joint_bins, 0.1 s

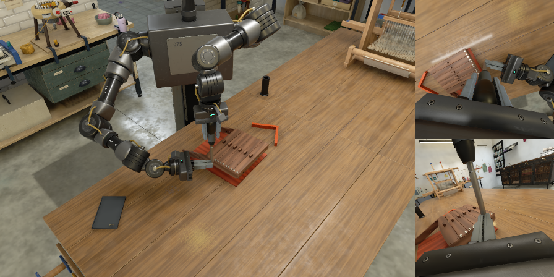R joints 51 32 -68 85 -27 33 -134, 541 -10 130, 0 100 -8, 100 0 0, 2. L joints 121 -5 -116 79 -68 36 -7, 542 0 278, 0 0 -100, 0 -100 0, 35. Torso joints 695. Base. Camera 1377 -139 1008, -74 11 -66, 17 98 -3

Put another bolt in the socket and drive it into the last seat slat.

128 128 128 128 128 128 128 0 128 128 128 128 128 128 128 57 128 128 128 128
